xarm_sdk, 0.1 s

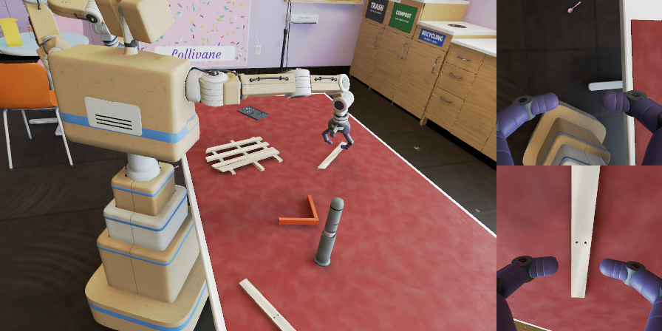R 391 -718 49, 22 -8 -97, 33 94 0, 38, tips 0 -28 130, 0 27 131. L 399 288 237, 42 0 -91, 48 -85 22, 38, tips 0 28 130, 0 -27 131. Base. Camera -923 -625 758, 81 18 -56, 26 -96 6
right.set_servo_cartesian([391.4, -718.0, 49.3, -179.7, 13.9, 160.7])
right.set_gripper_position(256)
right.move_thumb(0.0, -27.5, 129.9)
right.move_index(0.0, 27.0, 131.0)
left.set_servo_cartesian([399.0, 288.5, 236.6, 166.4, -21.1, 34.5])
left.set_gripper_position(259)
left.move_thumb(0.0, 27.9, 130.0)
left.move_index(0.0, -27.2, 131.2)
base.move(0.0, 0.0, 0.0)

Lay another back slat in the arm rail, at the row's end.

right.set_servo_cartesian([393.0, -717.1, 21.7, -179.7, 13.9, 160.7])
right.set_gripper_position(254)
right.move_thumb(0.0, -27.1, 130.0)
right.move_index(0.0, 26.7, 130.9)
left.set_servo_cartesian([399.0, 288.3, 236.6, 166.4, -21.1, 34.5])
left.set_gripper_position(260)
left.move_thumb(0.0, 28.2, 130.0)
left.move_index(0.0, -27.2, 131.1)
base.move(0.0, 0.1, 0.0)
